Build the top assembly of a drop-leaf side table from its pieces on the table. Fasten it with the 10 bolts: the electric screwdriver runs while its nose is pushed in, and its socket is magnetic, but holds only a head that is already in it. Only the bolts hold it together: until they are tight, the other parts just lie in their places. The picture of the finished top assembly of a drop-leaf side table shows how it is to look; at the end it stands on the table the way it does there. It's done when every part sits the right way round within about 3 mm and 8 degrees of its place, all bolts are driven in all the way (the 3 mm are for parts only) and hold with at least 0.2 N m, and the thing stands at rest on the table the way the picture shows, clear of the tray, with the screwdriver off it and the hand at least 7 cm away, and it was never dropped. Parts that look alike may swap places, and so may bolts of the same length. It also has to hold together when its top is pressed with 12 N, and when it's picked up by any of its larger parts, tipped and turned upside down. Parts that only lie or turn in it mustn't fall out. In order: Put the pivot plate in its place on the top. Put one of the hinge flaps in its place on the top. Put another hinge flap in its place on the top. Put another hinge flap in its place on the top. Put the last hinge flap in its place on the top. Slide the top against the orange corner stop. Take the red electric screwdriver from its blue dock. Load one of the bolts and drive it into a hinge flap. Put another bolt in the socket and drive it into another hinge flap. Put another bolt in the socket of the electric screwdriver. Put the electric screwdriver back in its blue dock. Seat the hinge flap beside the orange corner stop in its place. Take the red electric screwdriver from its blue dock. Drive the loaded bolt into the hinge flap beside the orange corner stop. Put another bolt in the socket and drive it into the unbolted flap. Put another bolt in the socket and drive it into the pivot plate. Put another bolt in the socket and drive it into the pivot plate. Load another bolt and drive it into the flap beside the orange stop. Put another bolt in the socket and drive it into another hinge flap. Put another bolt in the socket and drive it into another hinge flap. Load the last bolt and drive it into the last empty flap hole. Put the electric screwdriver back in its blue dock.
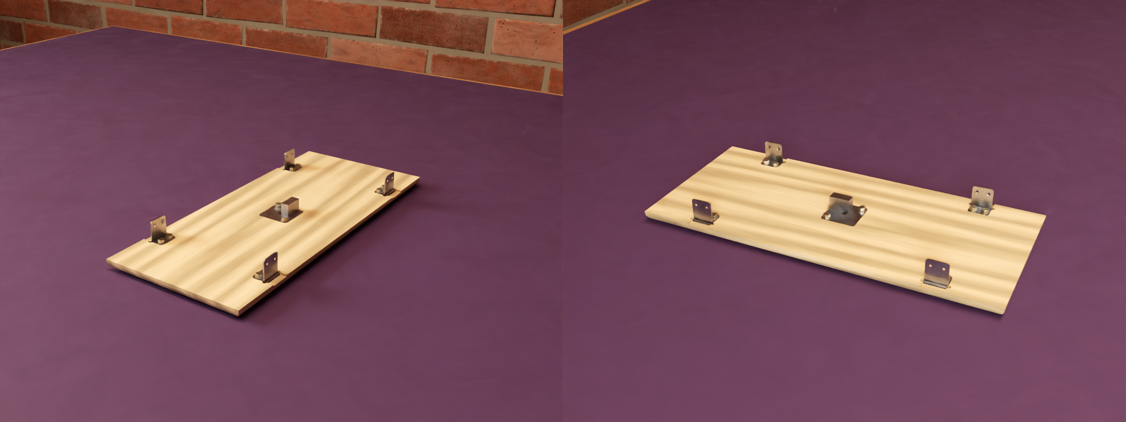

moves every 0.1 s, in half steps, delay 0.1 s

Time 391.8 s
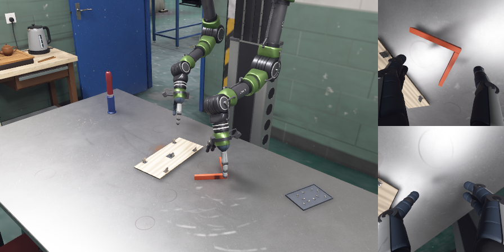C527 R489697648491600496490503599088t500447646i512552647m488552647e535614737 L530695547495598519532519407126t500576646i512426647m488426646e584622616

L385504576492544503500
L387502577490544502500
L390504577490544502500
L390506577489544504500
L390506577489544504500
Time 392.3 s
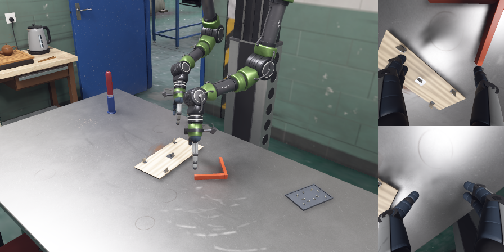C527 R489697648491600496490503599088t500447646i512552647m488552647e535614737 L507696562499599513502513401126t500576646i512426647m488426646e578621617

L390506577490544502500
L387502577490544502500
L386500579492544503500
L390502577492544503500
L399506572492542503500
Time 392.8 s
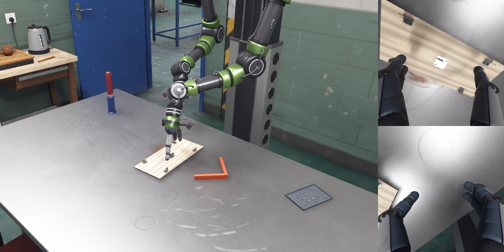C527 R489697648491600496490503599088t500447646i512552647m488552647e535614737 L484697577501600505472506404126t500576646i512426647m488426646e567618618

L417514561493536502500
L436522548493528502500
L456528533496518502500
L475532520
L489526509
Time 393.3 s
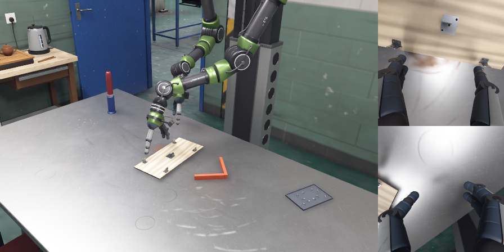C527 R489697648491600496490503599088t500447646i512552647m488552647e535614737 L468701588501600500450500413126t500576646i512426647m488426646e554613620

hold
hold
hold
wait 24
L503500500
L503508500
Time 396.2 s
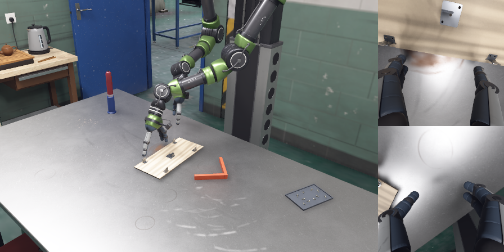C527 R489697648491600496490503599088t500447646i512552647m488552647e535614737 L466704589500600500449500414126t500576646i512426647m488426646e551612620

L504518498499502502500
L503522497
L503522497
L505516497
L511510496500502500500
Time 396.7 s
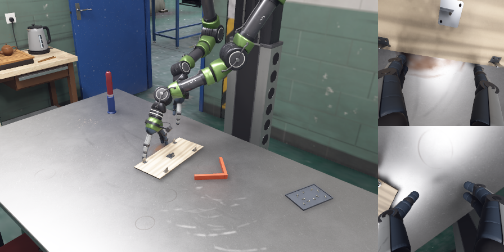C527 R489697648491600496490503599088t500447646i512552647m488552647e535614737 L466708589500600499448500414126t500576646i512426647m488426646e550611619

L518502494500504500500
L524500494500508500500
L535498490500514500500
L544500485500518500500
L554500477500518500500
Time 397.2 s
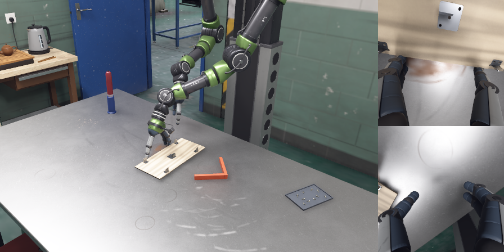C527 R489697648491600496490503599088t500447646i512552647m488552647e535614737 L470709588500600500444500417126t500576646i512426646m488426646e553613619

L560500470500518500500
L560500467500516500500t500499499
L557500467499516502500
L547500472499516502500
L539500478499514502500
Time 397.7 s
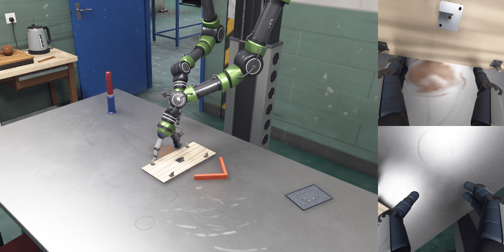C527 R489697648491600496490503599088t500447646i512552647m488552647e535614737 L481709582500600500435500424126t500574645i512426646m488426646e566618619

L530498483500510500500
L523498485i500501500
L517498486
L513498488
L511500491t500501501
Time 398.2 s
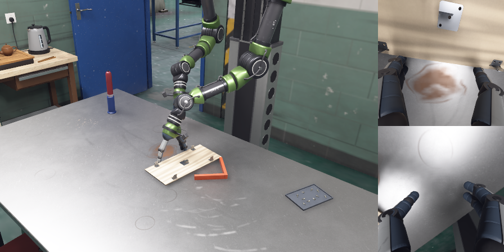C527 R489697648491600496490503599088t500447646i512552647m488552647e535614737 L486709579500600500431500428126t500574645i512426646m488426646e572620619

hold
hold
hold
Li500500501
hold
hold
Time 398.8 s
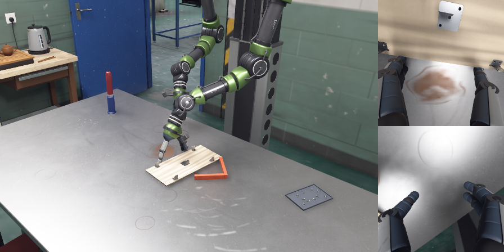C527 R489697648491600496490503599088t500447646i512552647m488552647e535614737 L486709578500600500431499428126t500575646i512426647m488426646e573620619

hold
hold
hold
hold
hold
Lt500500499i500501499
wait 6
Li500500501
Lt500500501
Li500500501
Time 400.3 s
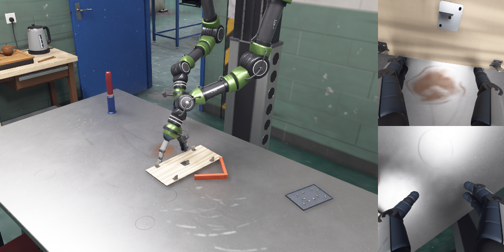C527 R489697648491600496490503599088t500447646i512552647m488552647e535614737 L486709578500600500431500428126t500575645i512426646m488426646e573620619

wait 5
L502498501
L500494503t500499499
L498488506
L496480507i500500499
L495474509t500501500
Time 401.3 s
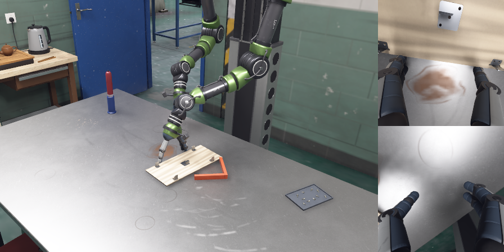C527 R489698648491600496490503599088t500447646i512552647m488552647e535614737 L486708578500600500431500428126t500574645i512426647m488426646e573620619

L495470509
L496474507i500499500
hold
hold
L502496501
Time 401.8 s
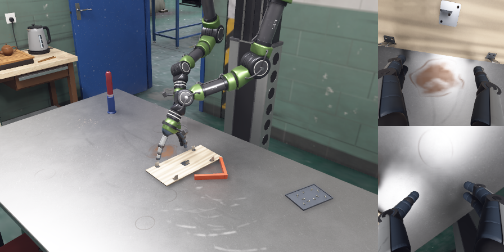C527 R489697648491600496490503599088t500447646i512552647m488552647e535614737 L485703579500600500431500428126t500575645i512425646m488426646e574620620

hold
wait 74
R495496503503504500500t500501500m500499500 L502496501
R474488506510512495500t500505500i500496500m500496500 L502486501
R447476513518522491500t500511500i500492500m500491500 L502474501
R422462520526530488500t500519499i500486500m500485500 L502468501
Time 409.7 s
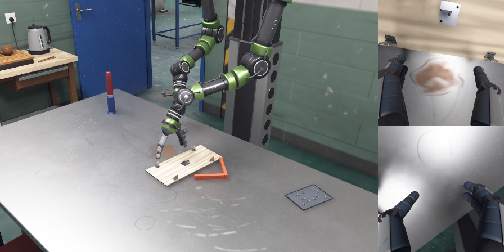C527 R488697648491600498492501600086t500448646i512551647m488551646e535614736 L485703579500600500431500428126t500575645i512426647m488426646e574621620

R406452527530536489500t500515499i500488500 L503468500
R397442531530538489500t500494500i500503500m500504500
R394436535526536491500t500490500i500506500m500507500
R391430538521532494500i500506500
R390428543515530497500t500498500i500500499m500501500
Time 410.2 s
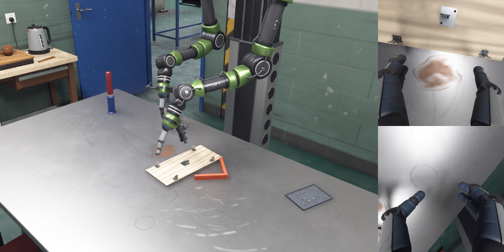C527 R470688653501599516513484598070t500456646i512544647m488544647e533619721 L485698579500600500430500428126t500575645i512426647m488426646e576621621

R391428544511526499500i500499500m500499500 L502498501
R393428543507524501500t500502500
R393426543506522502500t500507500i500496500m500495500
R394426544502520504500t500512499i500492500m500491500
R397426546499518504500t500519497i500485498m500485498
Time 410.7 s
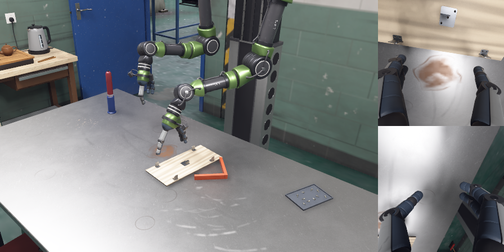C527 R448674661506597522531477592071t500456645i512544647m488544647e525622708 L485698579500600500430500428126t500575645i512426647m488426646e576621621

R399428551495518506500t500499500i500498500m500498500
R398430552494518508500m500503500
R398432555491518508500t500492502i500504501m500504501
R400432559489520509500
R403434562487522510500t500502500i500499500m500499500
